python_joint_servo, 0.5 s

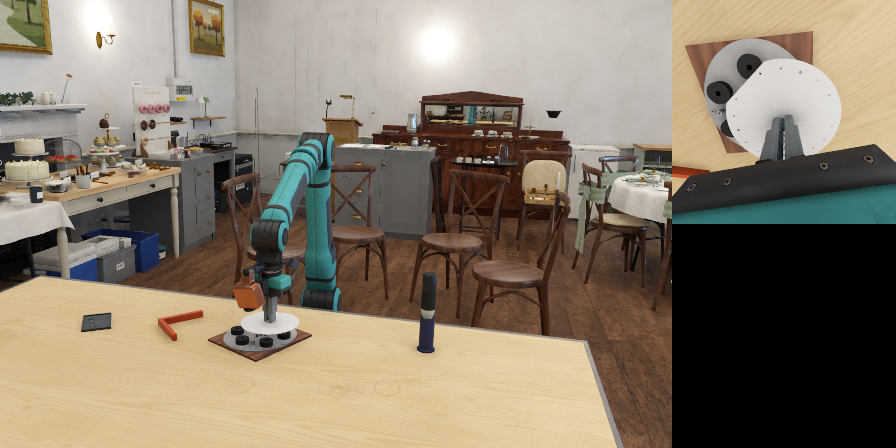R joints 21 5 107 0 67 21, 647 -232 76, 0 0 -100, 67 74 0, 5. Base. Camera 2100 -322 671, -96 17 -23, 18 98 2
arm.servo_j([0.375, 0.095, 1.863, -0.003, 1.178, 0.360])
arm.gripper.move(0.005)
base.move(0.000, 0.000, 0.000)

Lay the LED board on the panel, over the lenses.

arm.servo_j([0.436, 0.074, 1.941, -0.001, 1.123, 0.424])
arm.gripper.move(0.000)
